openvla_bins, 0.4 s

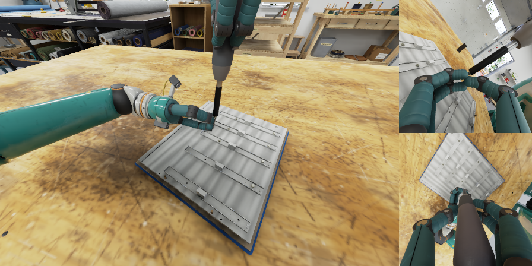R 32 -135 180, -2 74 67, 17 67 -73, 21, tips 0 -18 143, 12 21 145, -12 18 146. L 34 -24 282, 95 25 -19, -17 -9 -98, 0, tips 0 6 128, 12 -4 130, -12 -4 130. Base. Head 15 45. Camera 277, 0 -71 -71

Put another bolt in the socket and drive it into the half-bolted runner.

127 129 127 128 103 103 11 128 128 128 128 128 128 128 128 128 128 128 128 128 128 128 0 128 128 128 128 128 128 128 128 128 128 128 128 128 128
